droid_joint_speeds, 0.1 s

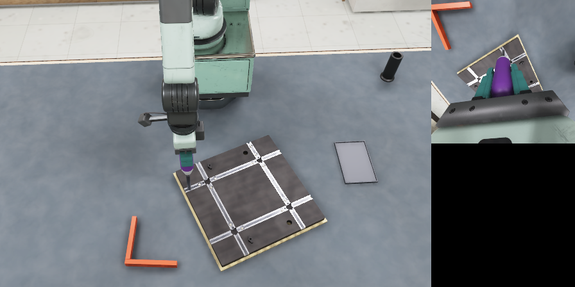R joints 10 30 5 121 -5 29 -94, 401 -73 191, 0 0 -100, -100 -4 0, 34. Camera 1001 -31 1071, -58 3 -81, 5 100 0

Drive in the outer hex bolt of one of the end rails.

[0.01, 0.02, 0.00, -0.02, 0.00, 0.00, -0.01, 0.74]
